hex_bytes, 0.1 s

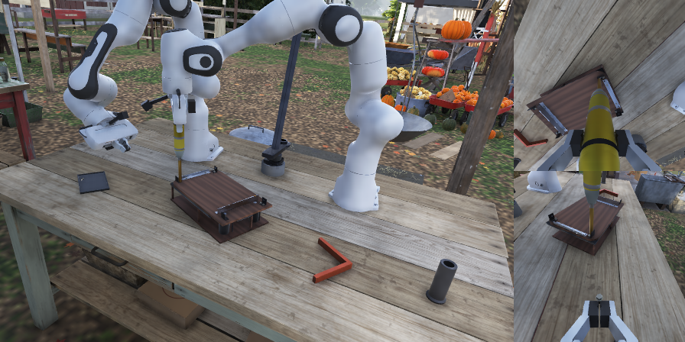R -421 492 1136, 76 53 -38, -40 -9 -91, 2. L -219 372 1069, 2 100 -1, -25 1 97, 34. Camera 648, 3 43 90, 100 -8 0

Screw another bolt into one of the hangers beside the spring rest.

8497F28527E594B83DFFE800801800800800800FFF
